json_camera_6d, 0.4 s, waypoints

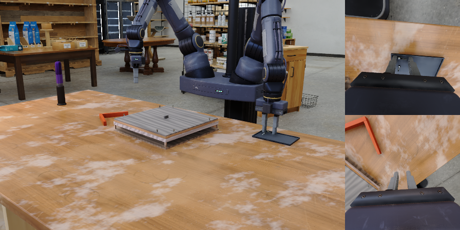R -179 -170 1637, -2 97 25, -18 -25 95, 21. L 379 59 1314, 0 96 27, 76 18 -62, 31. Base. Camera 431, 0 -96 -27
{"right": {"position": [-0.179, -0.170, 1.637], "rotation": [-0.984, 0.023, -0.176, -0.176, -0.251, 0.952], "gripper": 0.021}, "left": {"position": [0.379, 0.059, 1.314], "rotation": [0.645, -0.209, 0.735, 0.764, 0.178, -0.620], "gripper": 0.031}, "base": [0.000, 0.000, 0.000]}

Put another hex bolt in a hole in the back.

{"right": {"position": [-0.179, -0.170, 1.637], "rotation": [-0.984, 0.024, -0.176, -0.176, -0.250, 0.952], "gripper": 0.021}, "left": {"position": [0.380, 0.060, 1.315], "rotation": [0.645, -0.209, 0.735, 0.764, 0.178, -0.620], "gripper": 0.020}, "base": [0.000, 0.000, 0.000]}
